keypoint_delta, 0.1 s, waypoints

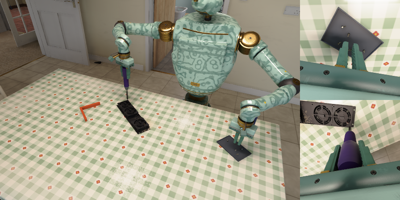R -144 609 1109, 0 100 0, -75 0 66, 37. L 444 760 713, 0 100 1, -78 -1 62, 10. Base. Camera 821, 0 58 81, 100 -1 0

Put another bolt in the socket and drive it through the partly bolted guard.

R500498500493500507508500494 L506523498499500504502500494 B500499500
